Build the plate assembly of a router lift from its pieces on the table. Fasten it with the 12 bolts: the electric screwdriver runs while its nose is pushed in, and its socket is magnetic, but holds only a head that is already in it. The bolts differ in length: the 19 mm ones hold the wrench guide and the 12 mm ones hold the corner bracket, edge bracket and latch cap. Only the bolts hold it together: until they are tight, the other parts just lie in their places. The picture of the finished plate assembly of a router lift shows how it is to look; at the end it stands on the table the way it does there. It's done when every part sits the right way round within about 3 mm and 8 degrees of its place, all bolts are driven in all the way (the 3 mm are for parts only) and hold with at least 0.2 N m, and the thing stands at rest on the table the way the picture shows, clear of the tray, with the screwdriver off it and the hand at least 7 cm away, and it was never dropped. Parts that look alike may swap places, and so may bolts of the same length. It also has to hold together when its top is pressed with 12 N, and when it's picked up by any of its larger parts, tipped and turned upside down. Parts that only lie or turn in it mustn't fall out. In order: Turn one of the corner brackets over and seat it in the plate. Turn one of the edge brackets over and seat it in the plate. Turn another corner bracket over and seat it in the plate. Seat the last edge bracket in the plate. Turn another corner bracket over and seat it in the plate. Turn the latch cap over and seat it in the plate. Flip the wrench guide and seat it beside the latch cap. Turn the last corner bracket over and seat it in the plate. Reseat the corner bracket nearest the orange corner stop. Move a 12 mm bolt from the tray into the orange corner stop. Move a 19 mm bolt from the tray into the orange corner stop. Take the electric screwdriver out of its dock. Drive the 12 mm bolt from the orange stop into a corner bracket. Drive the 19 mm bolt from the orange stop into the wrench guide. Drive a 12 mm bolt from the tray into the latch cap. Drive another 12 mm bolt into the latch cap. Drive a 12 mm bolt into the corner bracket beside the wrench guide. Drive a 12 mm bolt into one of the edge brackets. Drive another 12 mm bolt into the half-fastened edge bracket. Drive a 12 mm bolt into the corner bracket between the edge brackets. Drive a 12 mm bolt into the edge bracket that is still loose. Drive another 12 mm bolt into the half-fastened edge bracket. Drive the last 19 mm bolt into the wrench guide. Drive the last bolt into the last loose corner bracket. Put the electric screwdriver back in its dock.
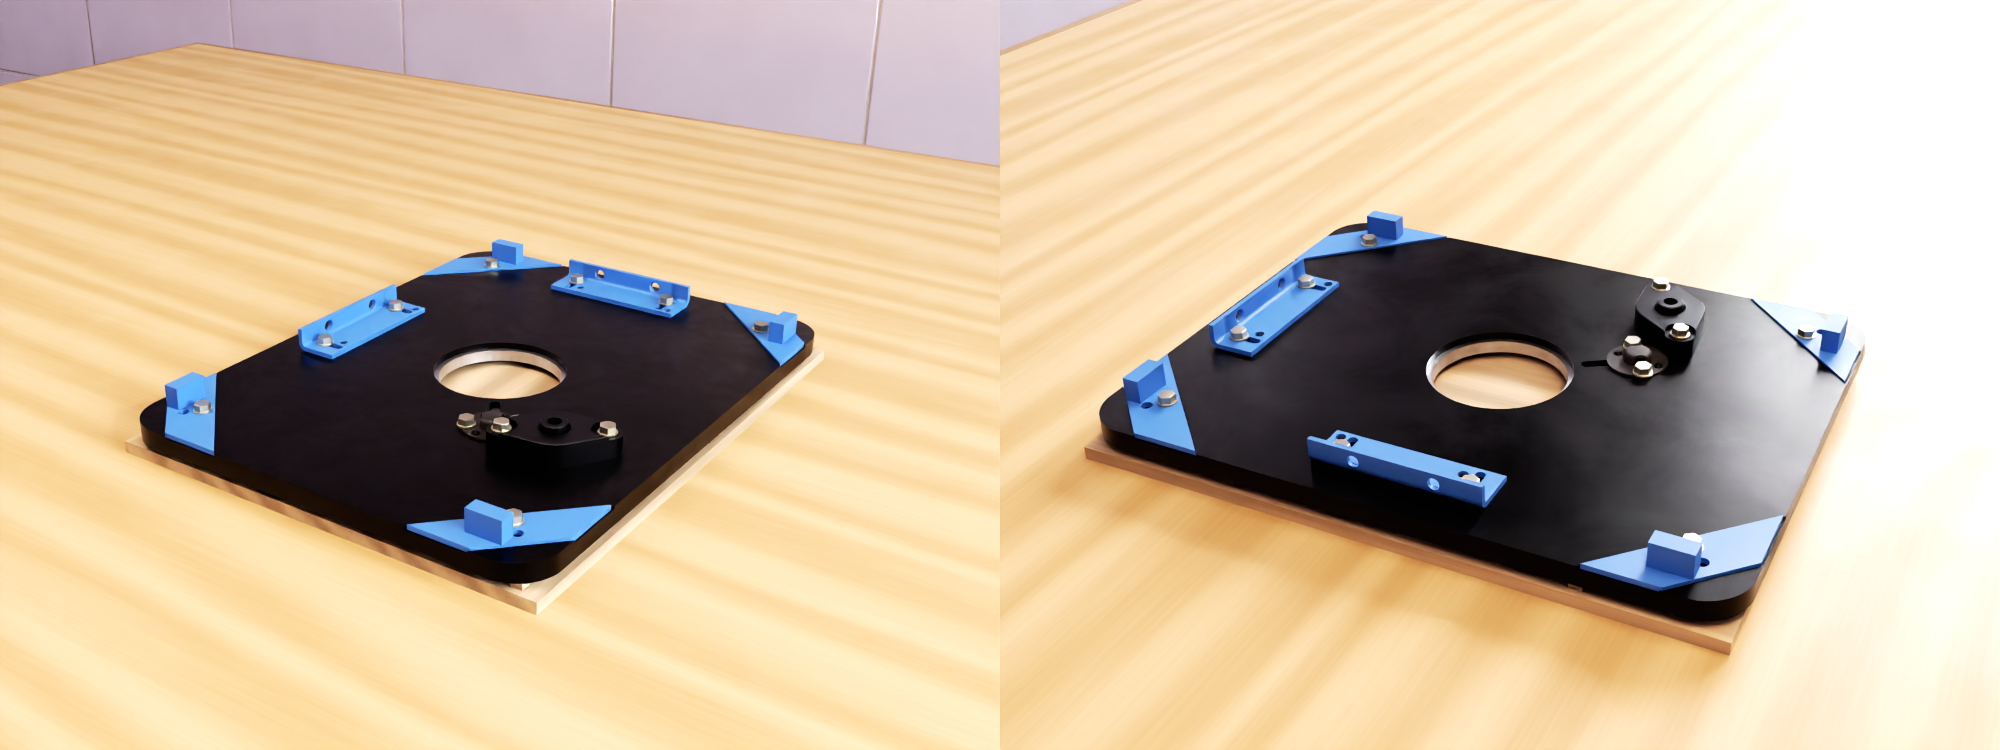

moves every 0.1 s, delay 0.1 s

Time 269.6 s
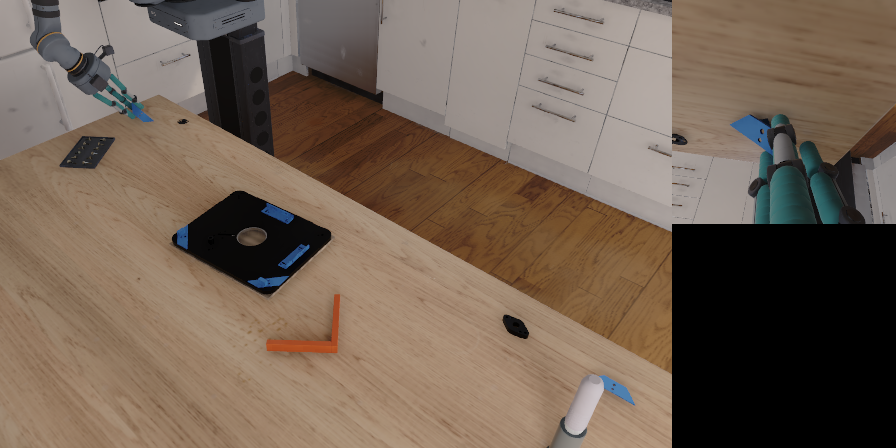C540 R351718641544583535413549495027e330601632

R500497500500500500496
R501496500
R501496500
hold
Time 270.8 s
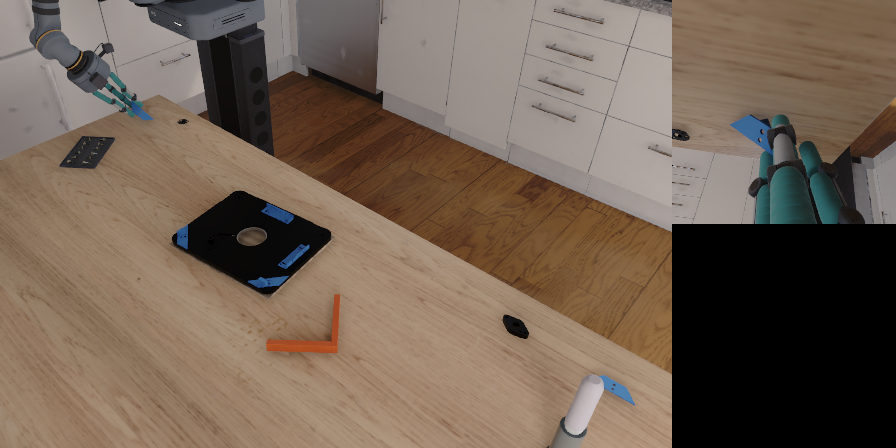C540 R351716641544583535413548495027e331600633

R501494499503498508500
R501491499505496513500
R501489499507495517500
R502489499508494519500
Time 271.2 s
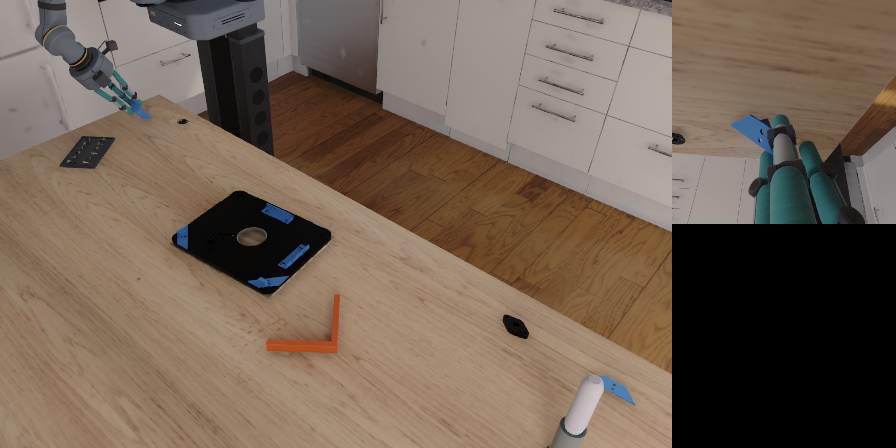C540 R351714640534586539408539494027e337596632

R502489499509493521500
R502490499509493521500
R502491498509493521500
R502493498509494521500
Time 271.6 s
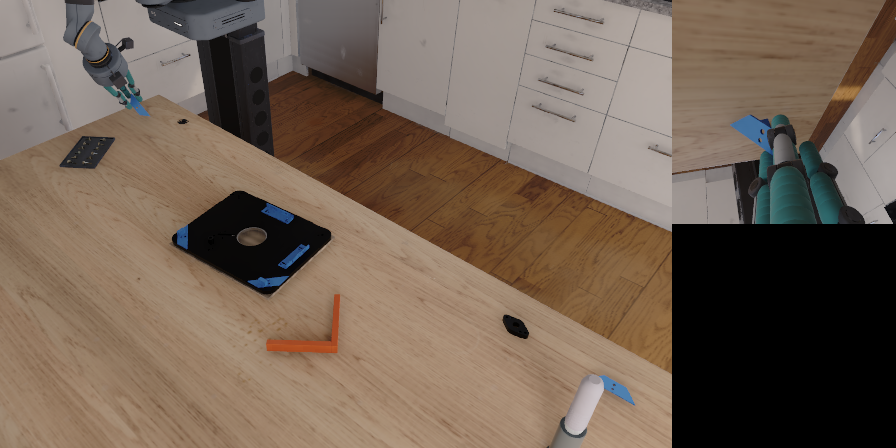C540 R352709640500585553401508488027e360593626

R502495498509494521500
R502496498509493521500
R502497498509493521500
R502500499510494521500
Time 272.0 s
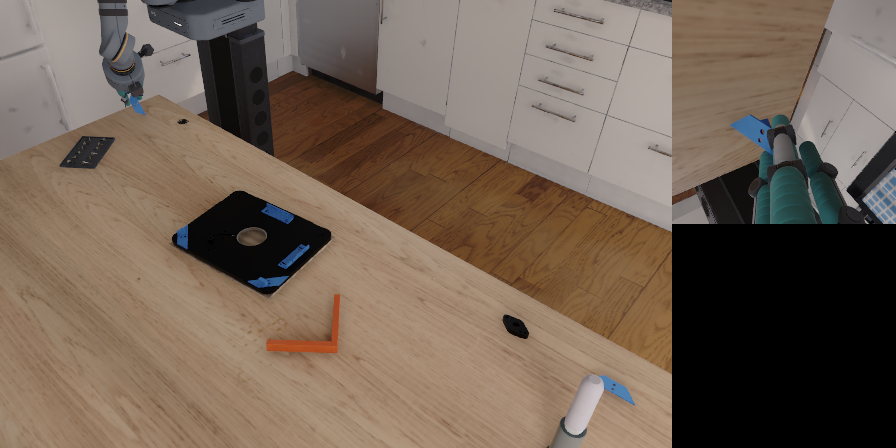C540 R353706639471573562405480478027e377601619

R502502499509494519500
R502504500507495516500
R503505500505496512500
R503506498
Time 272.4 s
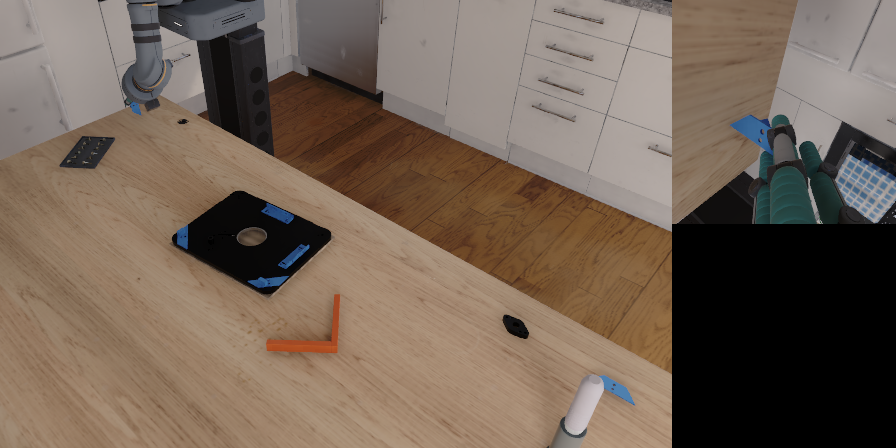C540 R354707638451556567414461469027e387612615

R504507495499499500500
R505507492496500497500
R508509489495500496500
R509511488494500495500
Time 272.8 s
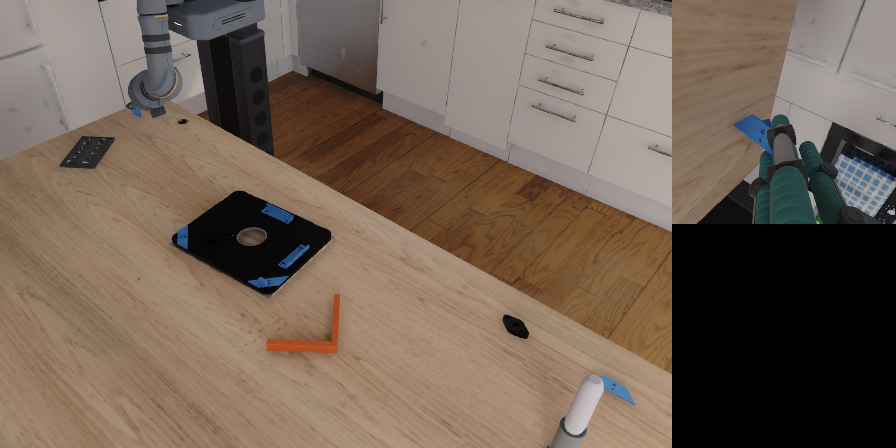C540 R356709636447555565416458467027e391617614

R509513489494500495500
R507514491494500495500
R506514492494500495500
R505514492494500495500
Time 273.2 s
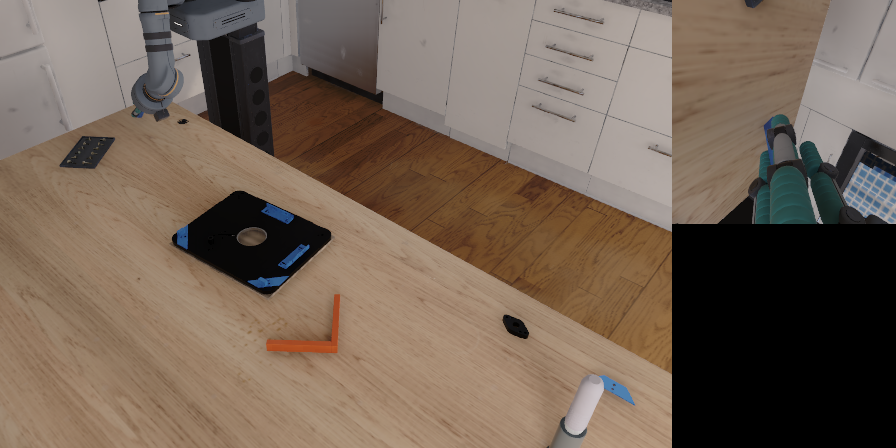C540 R359714632450561561413460470027e391616614

R504513493495500496500
R503510495496500497500
R502507497497500498517
R501503499
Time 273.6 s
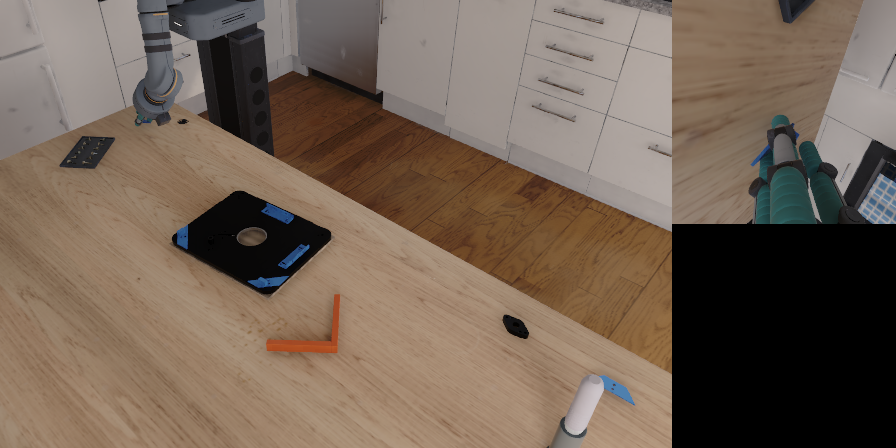C540 R361719629454568557411463472026e391616614

hold
hold
hold
hold
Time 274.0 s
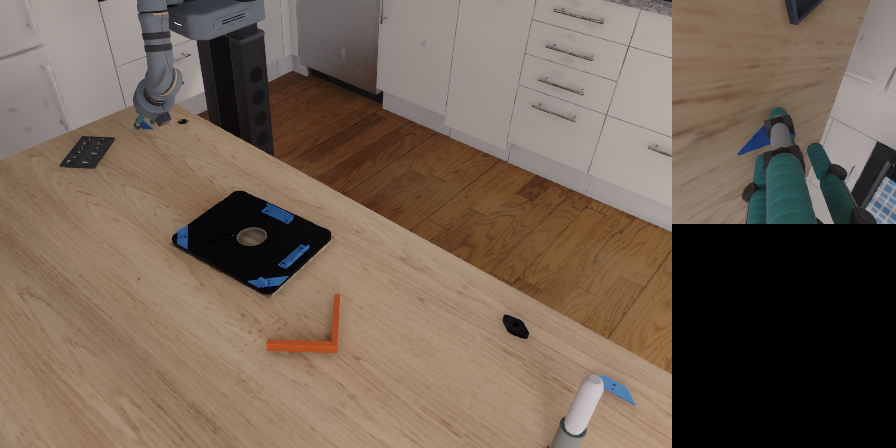C540 R361720629454569556411463473043e391616614

hold
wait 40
R500498500
R500495500
R498490502500500499500
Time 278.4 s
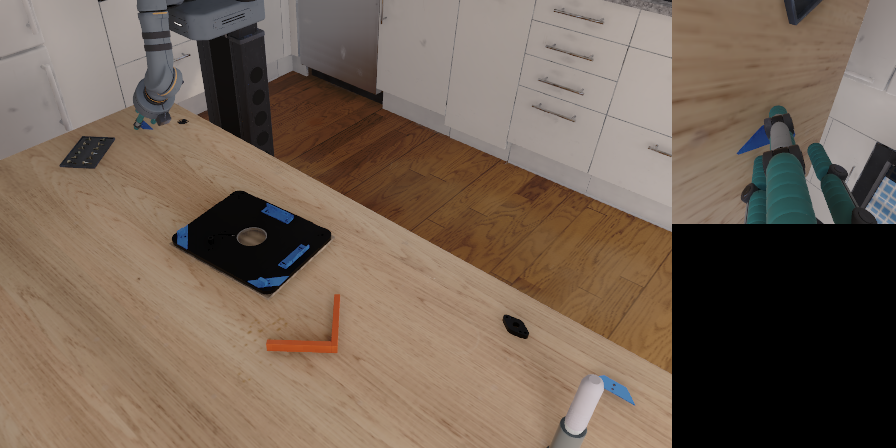C540 R361719629454569556411463473044e391615614

R495487505500500498494
R488487511500501495500
R481489517500501493500
R473493524499502490500
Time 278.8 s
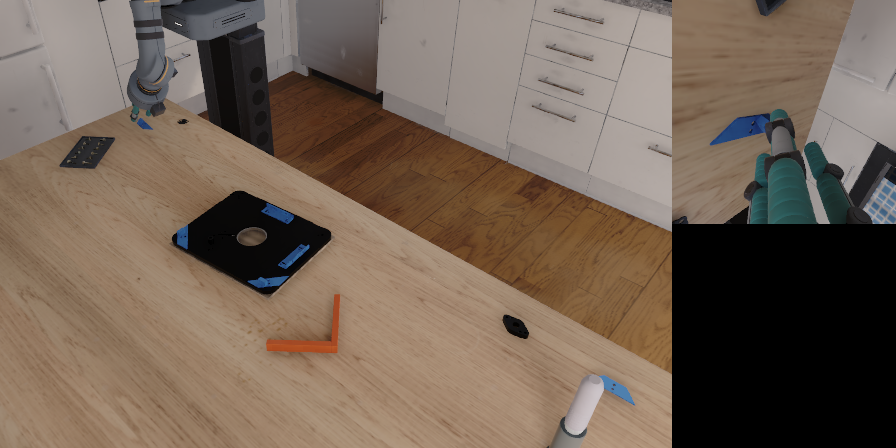C540 R357713633459572556409469473038e384607617

R468497529499502487500
R464499533499502486500
R463501532499502486500
R463501533498502486500
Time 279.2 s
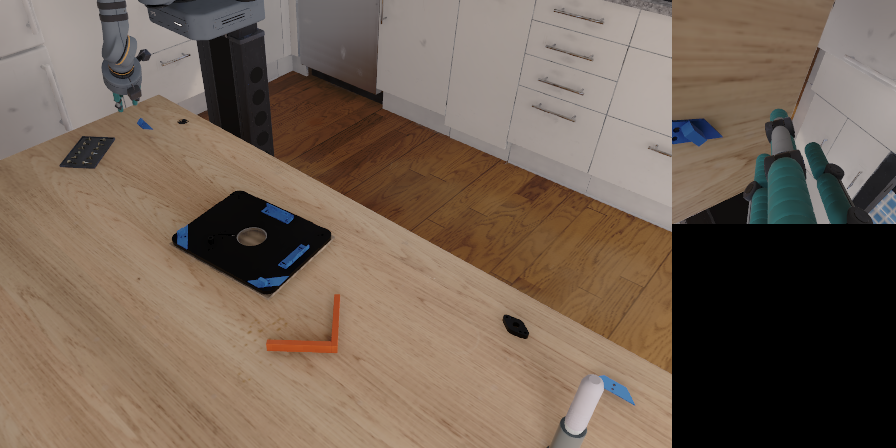C540 R342713646476580555404488476038e362597623

R463501534497501487500
R463500535496501488500
R464500534495500490500
R464500533494500491500
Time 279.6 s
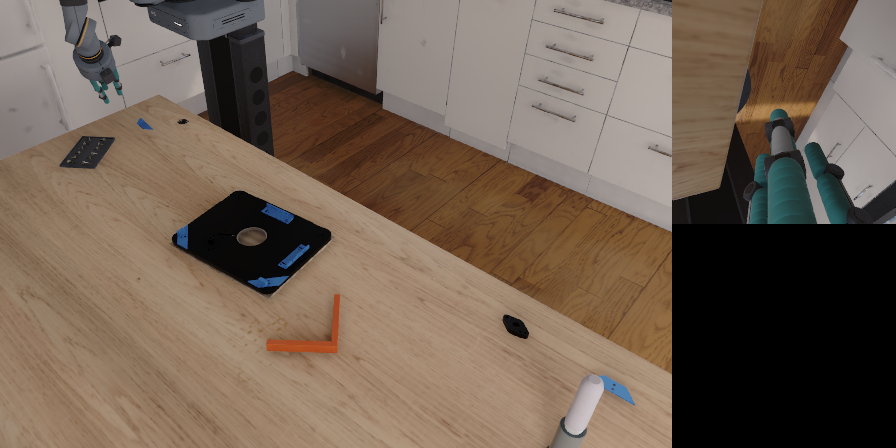C540 R326713661492586550403504477038e337592635

R463500533493500491500
R462500534493500491500
R461499535493499492500
R462499535493499494500
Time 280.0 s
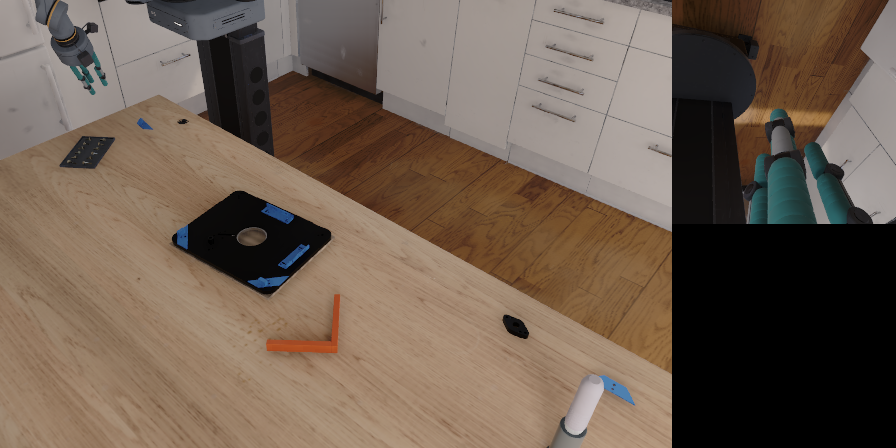C540 R310713676504592540404515476038e315588655

R463499535492499495500
R463499534491498497500
R462499534491498498500
R461500533492498498500
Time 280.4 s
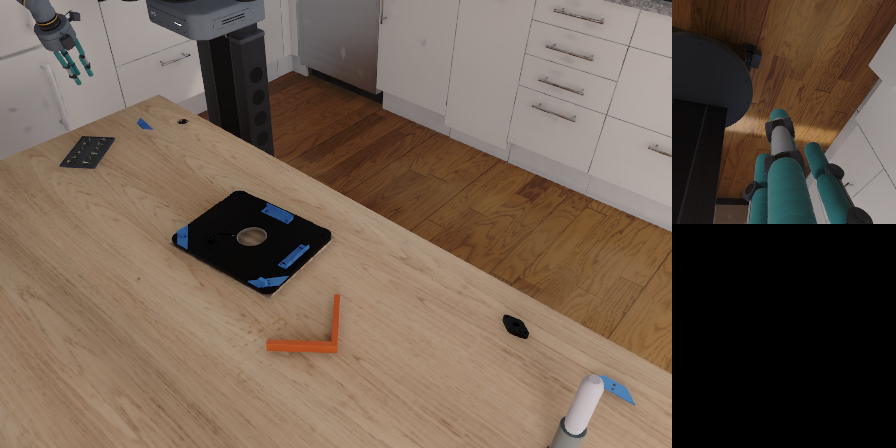C540 R296713690509595530406517472038e304586672

R461500531492498498500
R461500531492498500500
R460500532492498501500
R460500532492497502500
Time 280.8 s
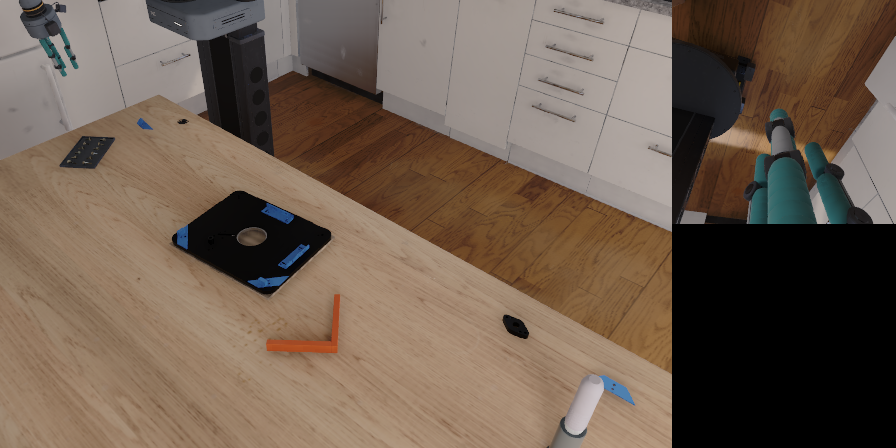C540 R280713703510598518407516468038e294586693

R459500533493497503500
R460500533493497505500
R461499533494497505500
R465499530494498505500
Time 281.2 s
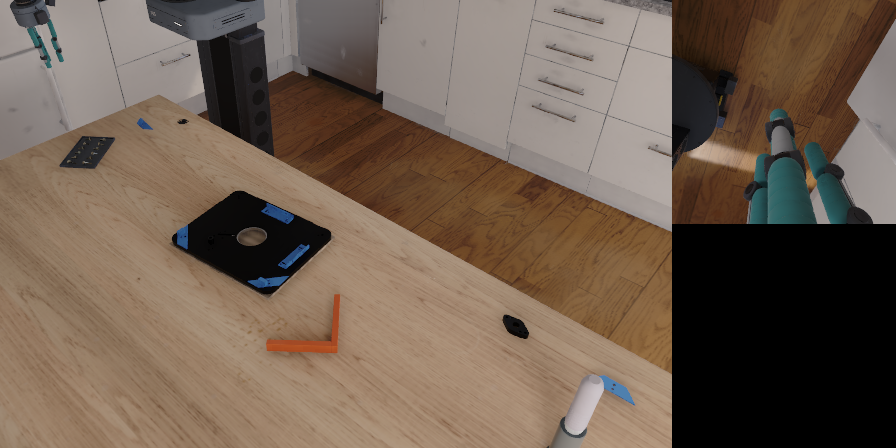C540 R260713720505600507408507462038e287589715

R469500525495498504500
R477500518496498504500
R485500512
R492500507499500502500
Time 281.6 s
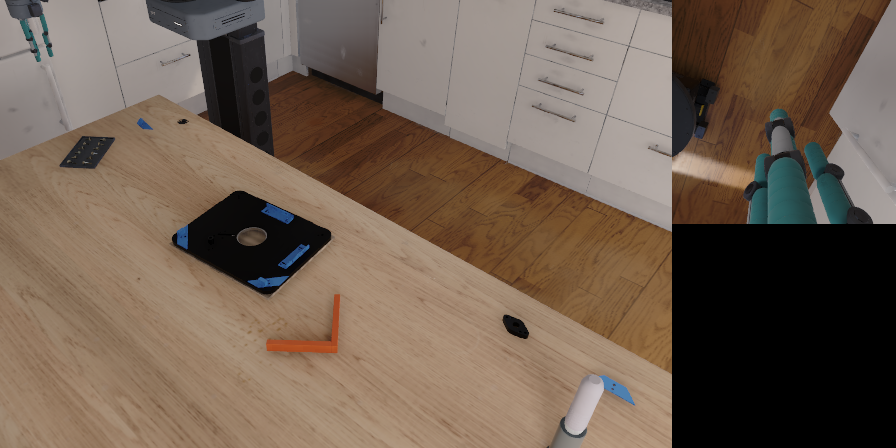C540 R250713728500600501408501460038e284591725

hold
hold
hold
hold
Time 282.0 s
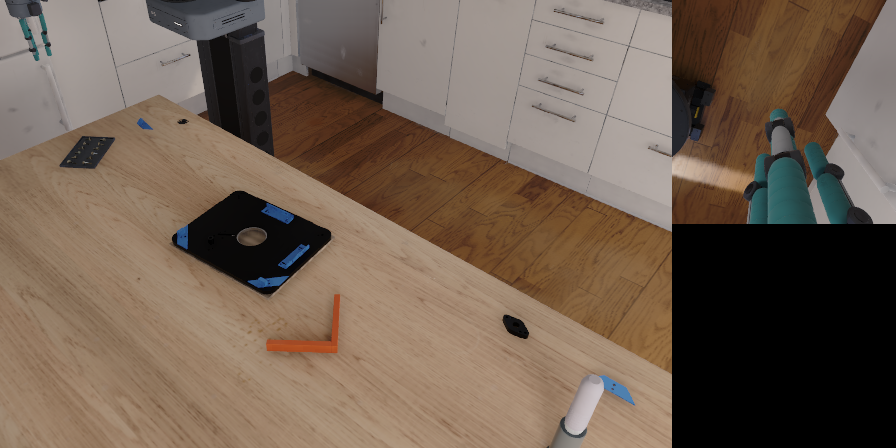C540 R250713729499600500408500460038e284591725

hold
B500503500
B499509500
B499517500
B500525500
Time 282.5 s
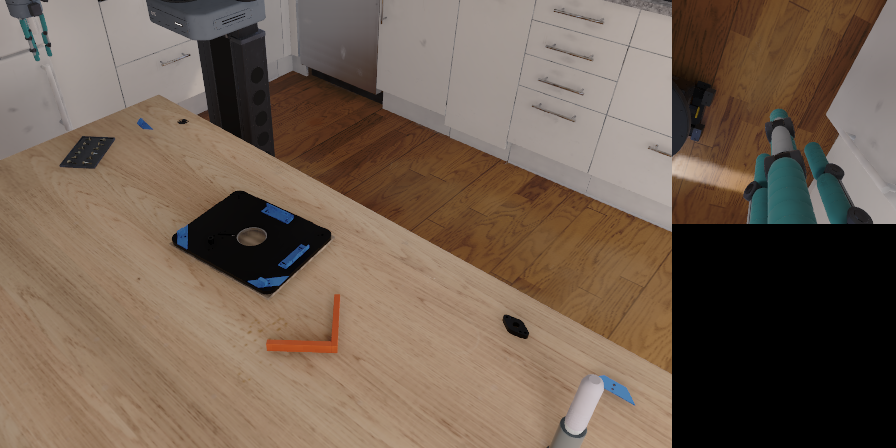C540 R251713728500600500408500460038e287591723

B501533500
B500539500
B499545499
B500551499
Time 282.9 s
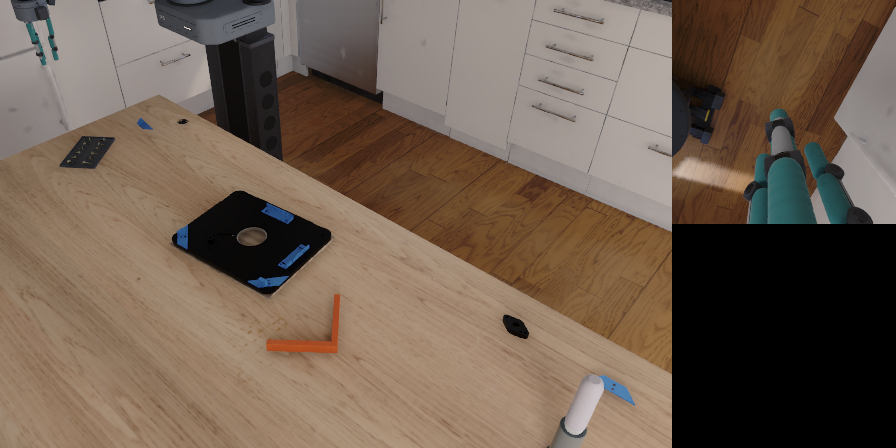C540 R262713717500600500408500460038e299591712

B500557500
B499562500
B500565500
B500568499
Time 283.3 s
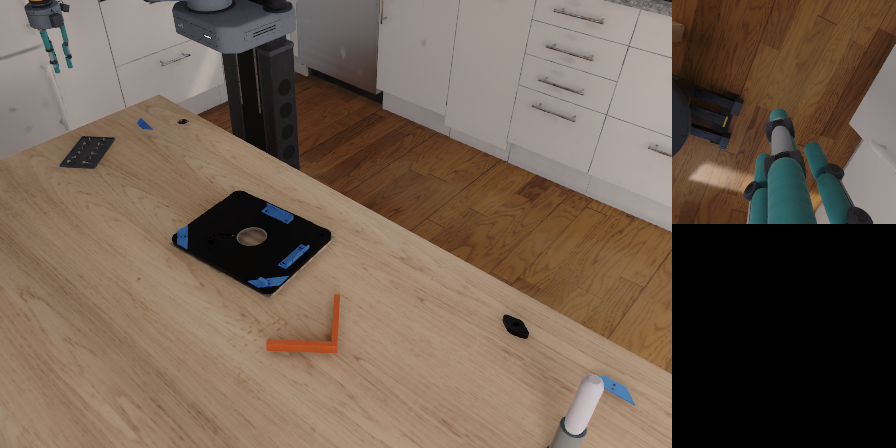C540 R281713701499600500408500460038e318591695

B499570499
B500571500
B500572500
B499573500
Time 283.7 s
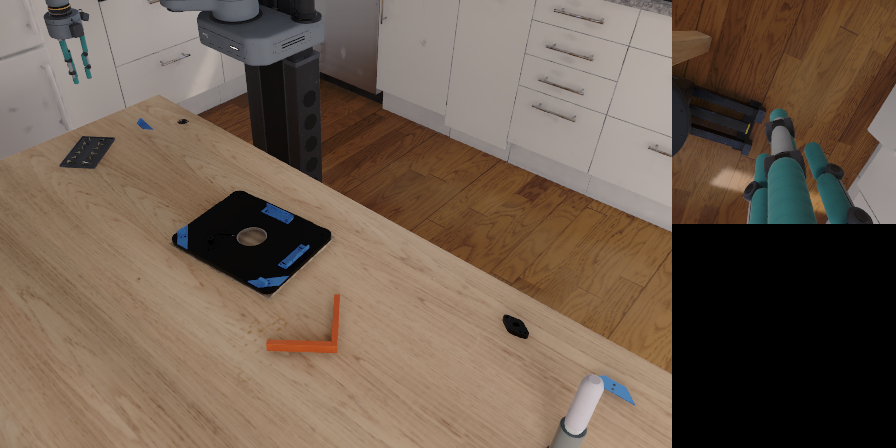C540 R303713680499600500408500460038e341591674

B499570499
B500569499
B500566500
B499562500
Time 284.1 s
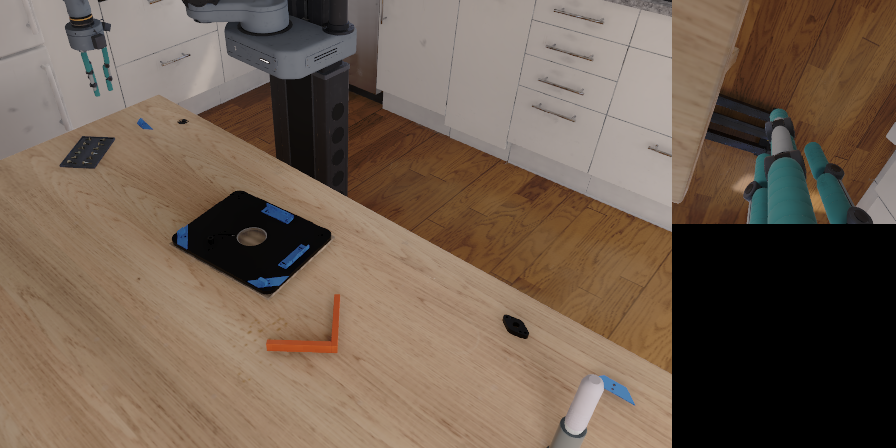C540 R326713660499600500408499461038e363591654

B499559500
B500554499
B500549499
B499542500
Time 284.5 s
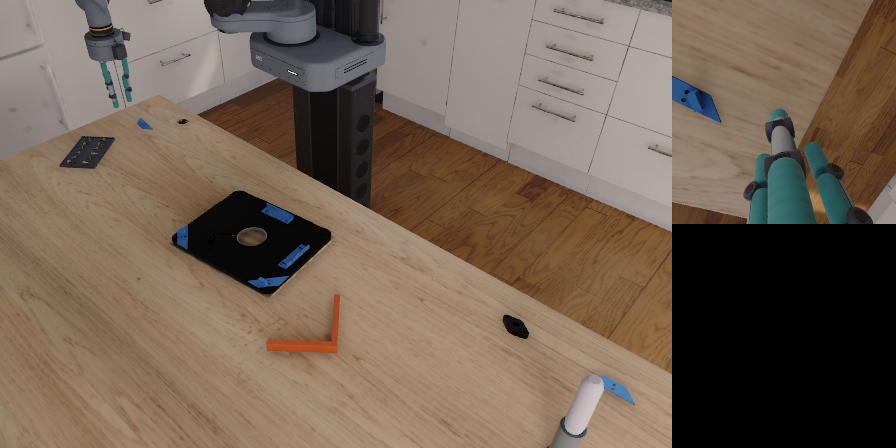C540 R344713643499600500408499461038e381591638

B499535500
B500529500
B500521500
B500513500
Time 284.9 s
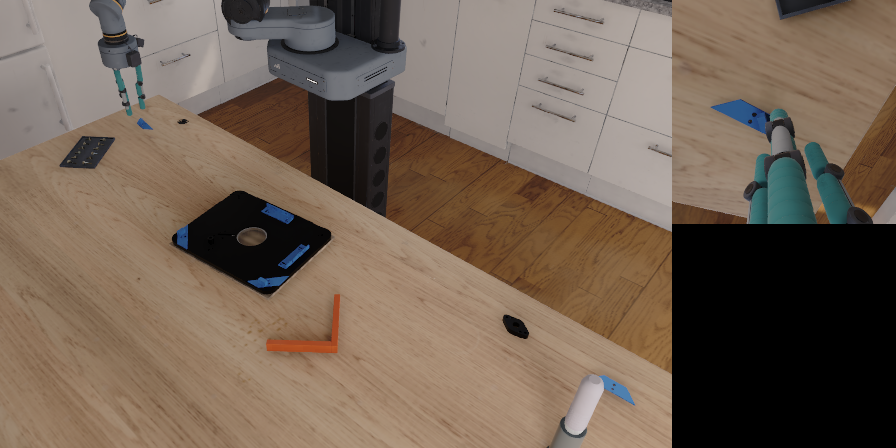C540 R355713634499600500408499461038e390591629

B500505500
hold
hold
hold
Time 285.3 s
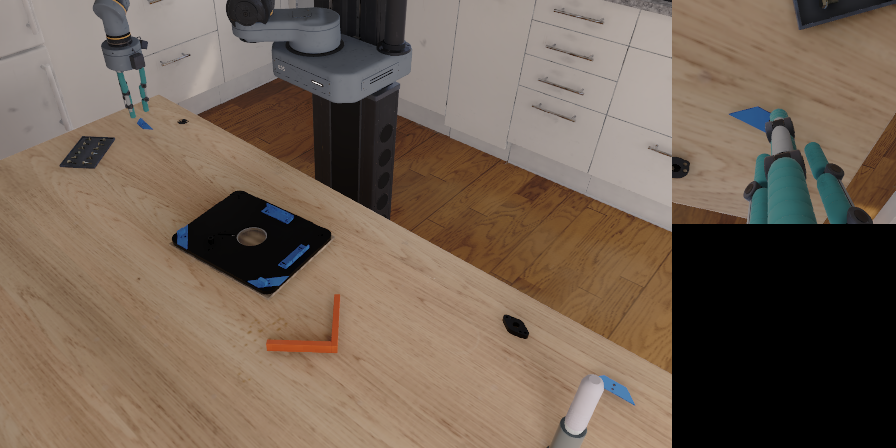C540 R356713632499600500408500461038e391591629

hold
hold
hold
hold
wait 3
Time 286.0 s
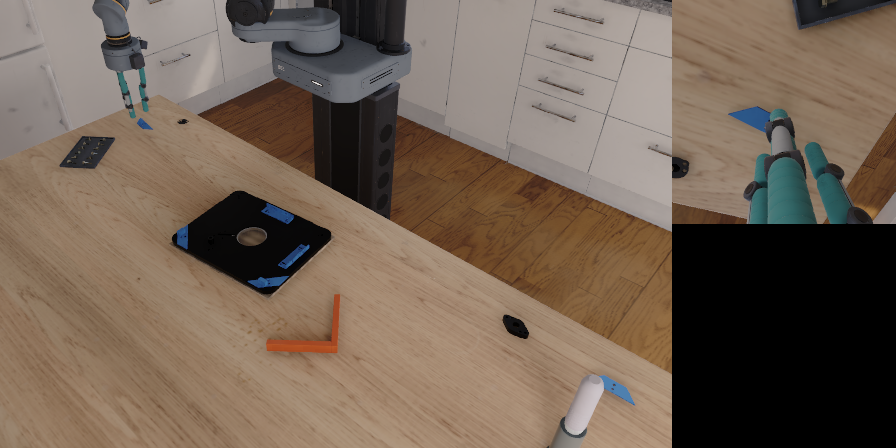C540 R356713632499600500408500461038e391591629

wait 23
R500501500500500500486
R500503499
R501507497
R501511495500499500500
R502514495
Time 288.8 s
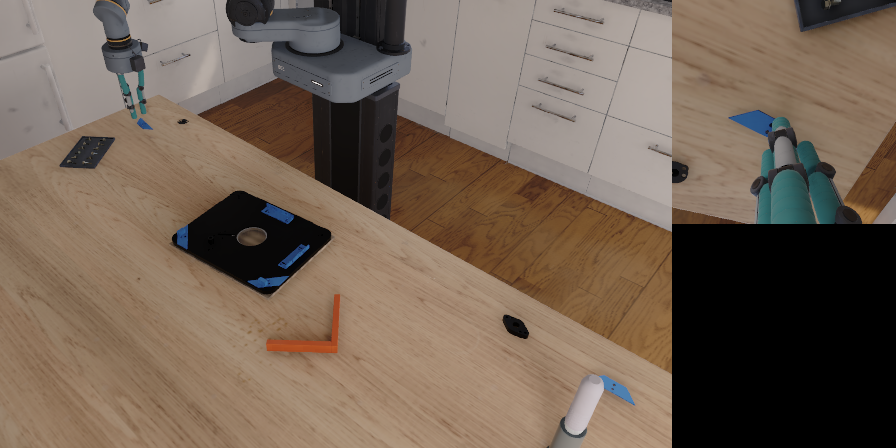C540 R357715632500600500408500461024e390592628

R501513496
R501512498
R500508500
R500505501
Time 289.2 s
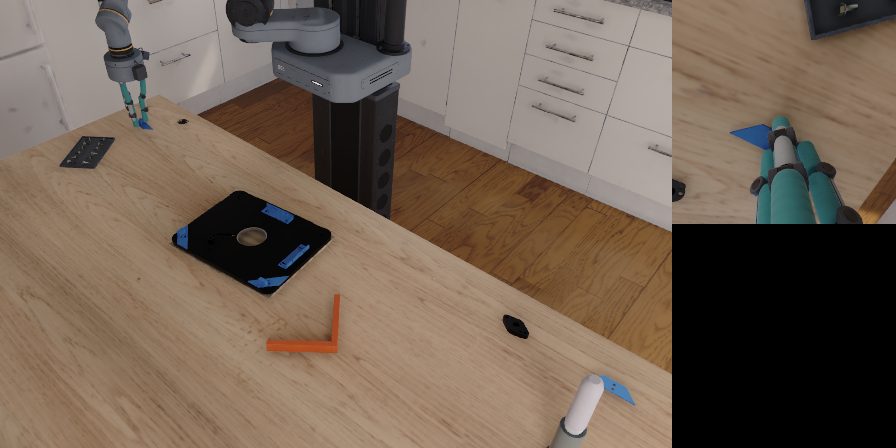C540 R357721630500600500408500460024e388597627

hold
hold
R501500500500500500485
hold
hold
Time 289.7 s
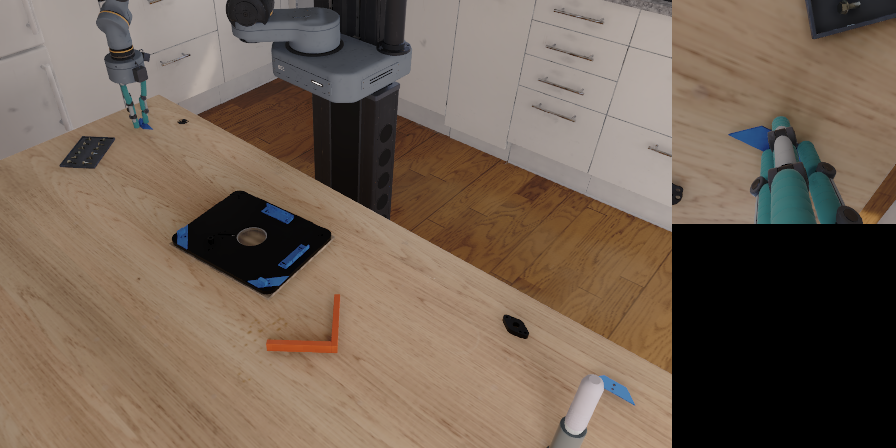C540 R357722630499600500408500460021e387597628

hold
R500500500500500499496
hold
R499499500
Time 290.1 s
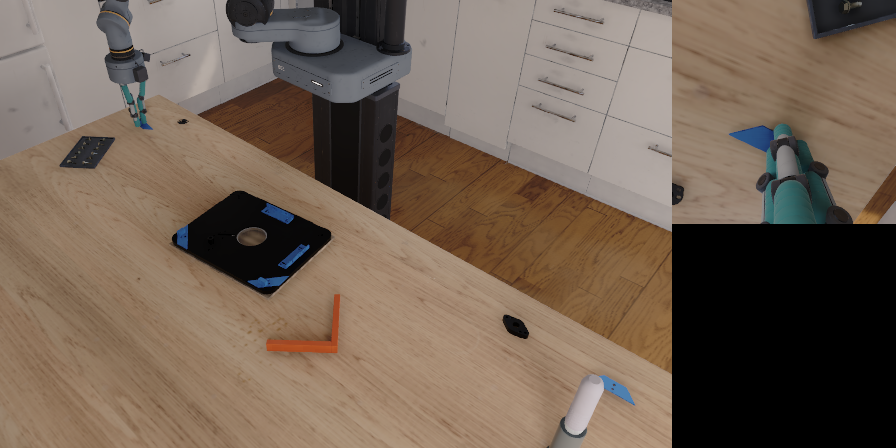C540 R357722630500600500408500460010e387597628

R500496500
R500492500
R501485500
R500479499
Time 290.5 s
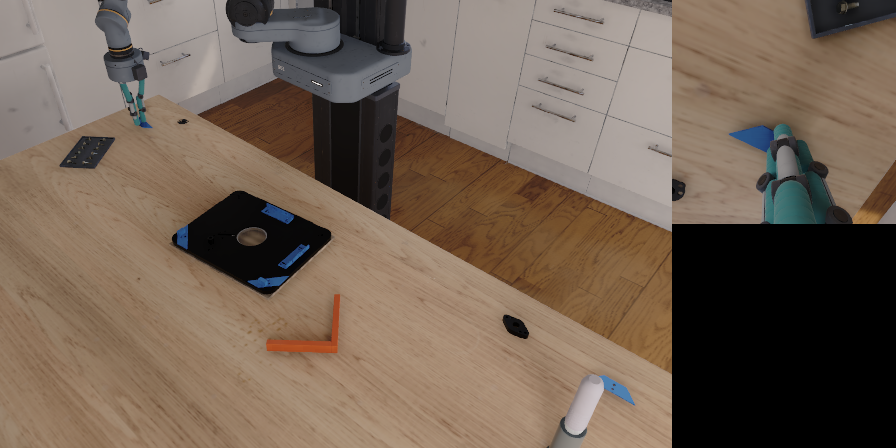C540 R357719630500600500408500460010e389594628

R500480500
R500485500
R500492500
hold
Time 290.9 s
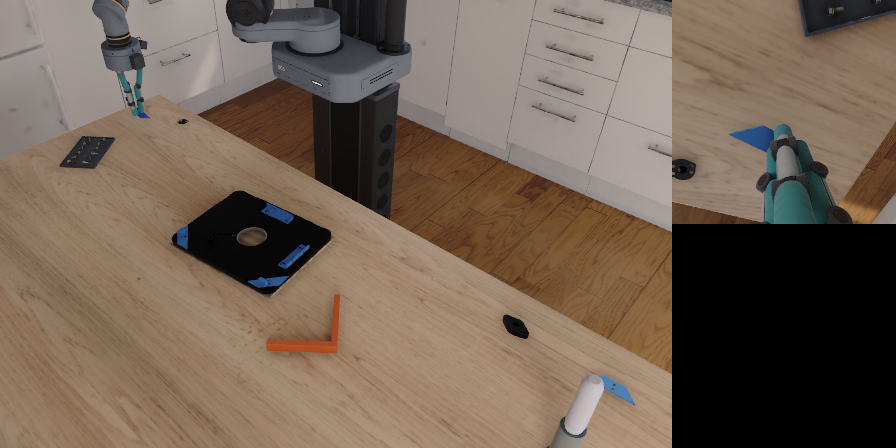C540 R357711630500600500408500460010e392590627

hold
hold
hold
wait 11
R500500499500504500500
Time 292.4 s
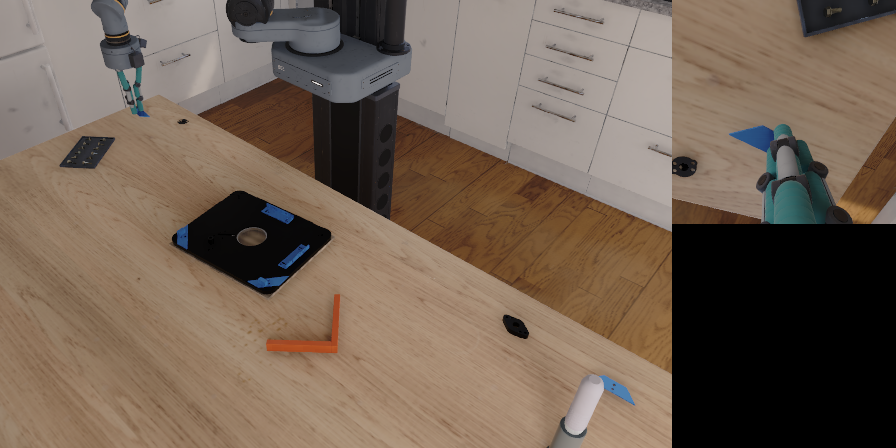C540 R357711630500600500408500460010e392590627

R501499497500509500500
R502499495500516500500
R504499493500524500500
R505499491500531500500
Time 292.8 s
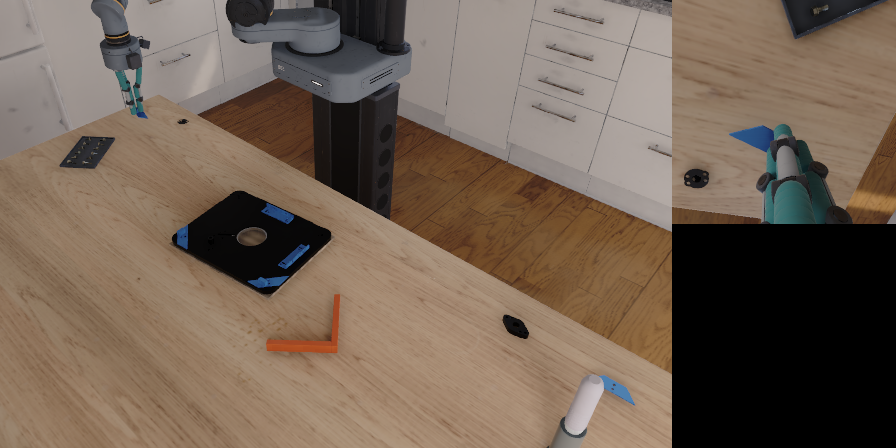C540 R358711629500600500403500477010e392590626

R506499488500537500500
R506498488500539500500
R506498488500541500500
R506499488500541500500
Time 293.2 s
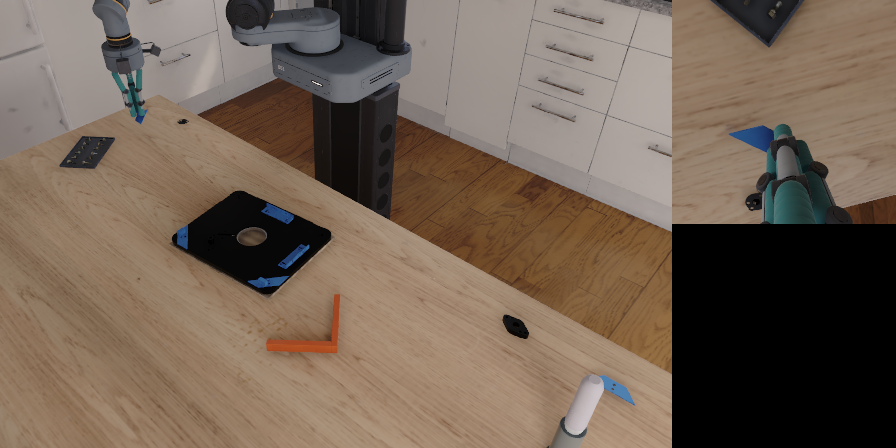C540 R360710623500600500408500539010e394588621

R506499488500540499500
R506499488500541499500
R506499488500541500500
R506499487500540500500
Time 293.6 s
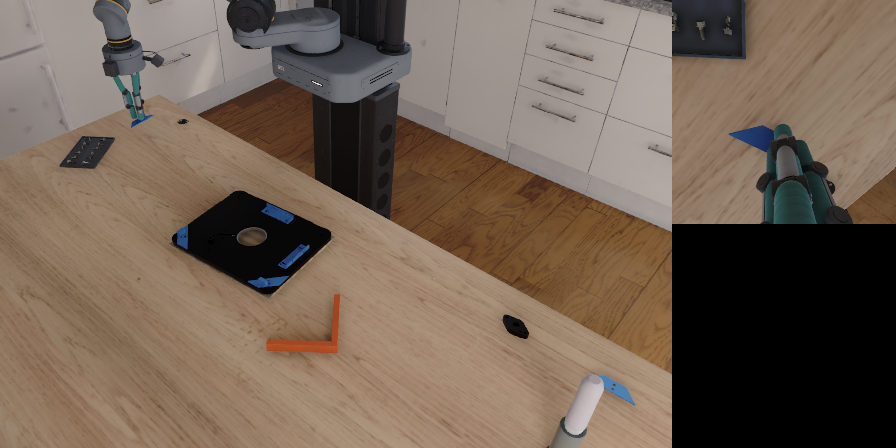C540 R363710618500600500446500584010e396588616

R506499487500540500500
R505499489500536500500
R504499491500530499500
R502499494500521499500
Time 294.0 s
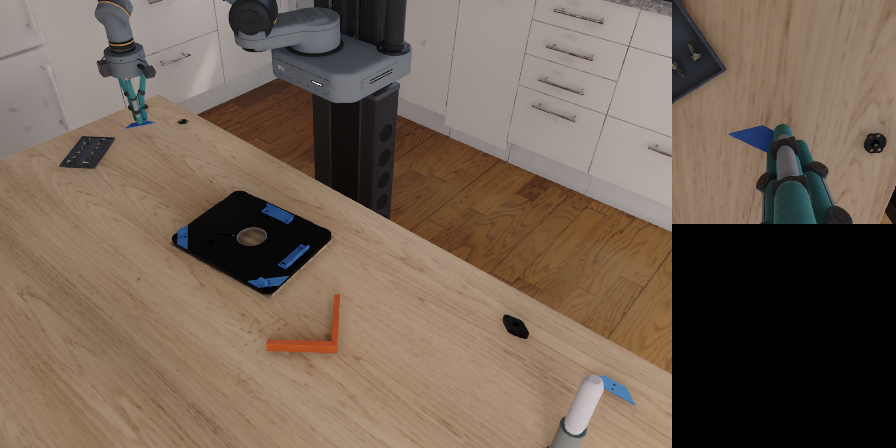C540 R365710613501600500496500600010e398587611

R501499496500514500500
R501499498500507500500
hold
hold
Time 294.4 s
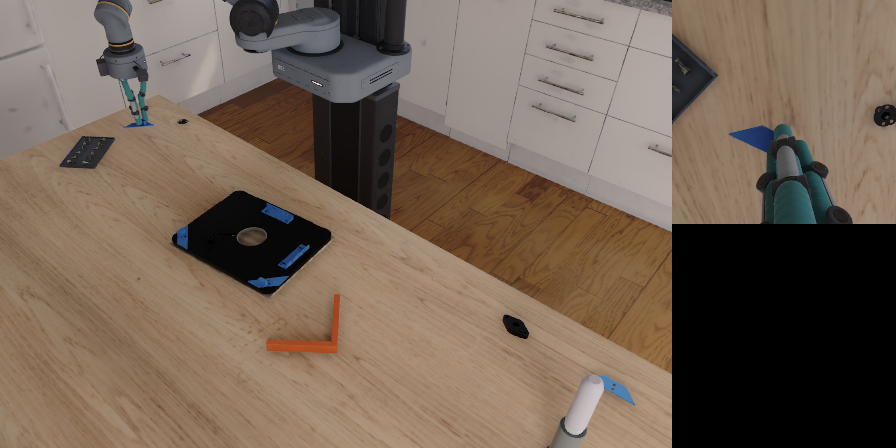C540 R366709612501600500510500600010e399587610

R499500500500500500500
R500500500
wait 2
B500504500
B500511500
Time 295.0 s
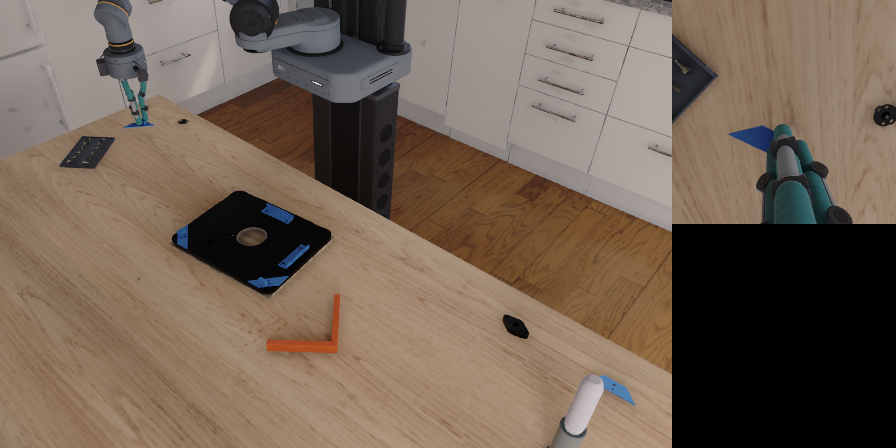C540 R366710612501600500510500600010e399587610

B500521500
B500531501
R501499499 B499539501
B499547501
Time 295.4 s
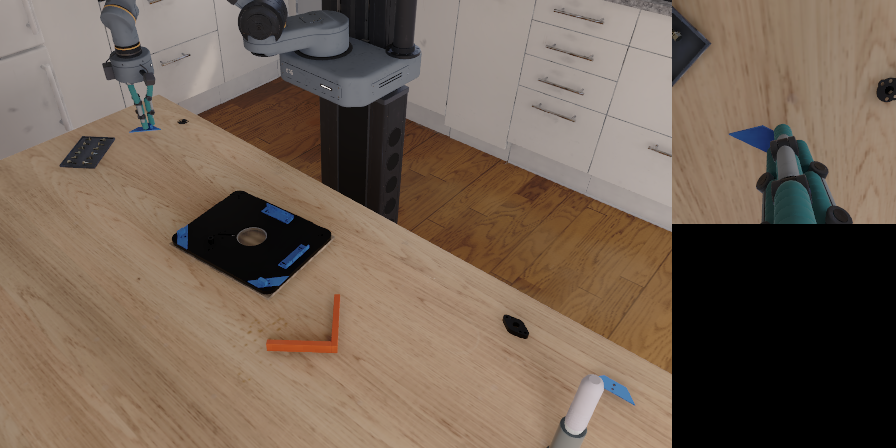C540 R373710605501600500510500600010e405587605

B500554501
B500560501
B500564501
B499567501
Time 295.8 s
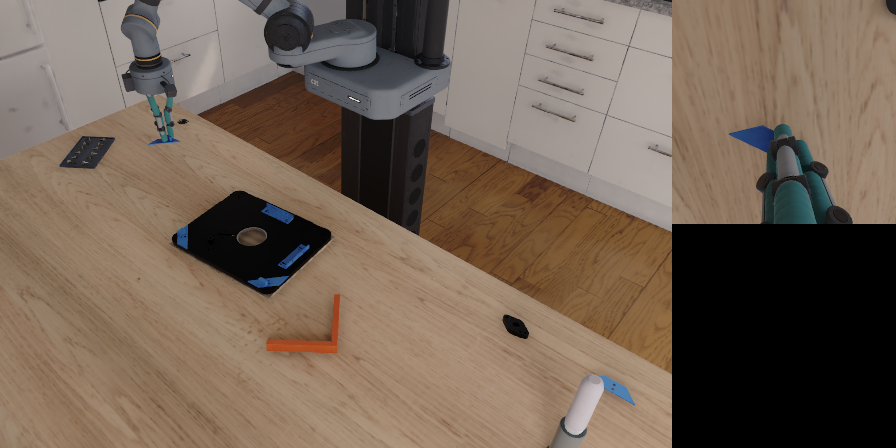C540 R393709586501600500509500600010e426587584

B499570501
B500570501
B500568501
B500566501
